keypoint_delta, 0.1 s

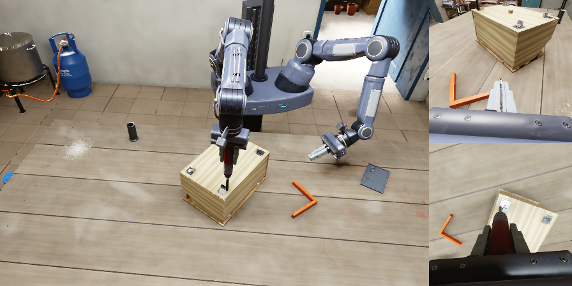R 52 720 719, 0 100 0, -97 0 25, 32. L 407 901 915, -86 45 -23, -22 8 97, 2. Base. Camera 1033, 1 67 74, 100 -1 0

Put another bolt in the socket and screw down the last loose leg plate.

R500505500491499502511499497 L458504498487464492486466501
